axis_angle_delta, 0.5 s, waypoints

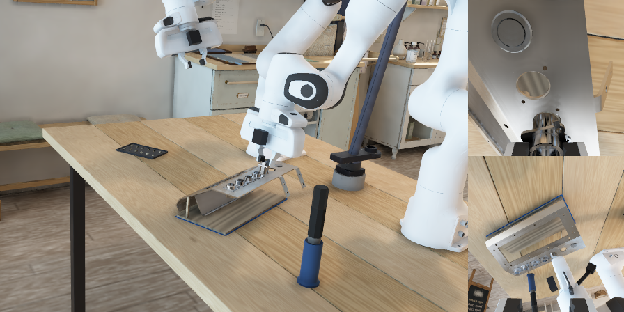R 432 -265 351, -15 42 -90, -98 7 19, 34. L 374 43 144, 13 1 -99, -14 99 -1, 24. Camera 1229 1119 595, -54 -78 -31, -83 55 8

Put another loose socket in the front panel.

right position: 0.0 0.0 0.0
left position: -0.3 0.0 -0.1; rotation: 0.69 -0.42 0.59 0.1; gripper: 0.0
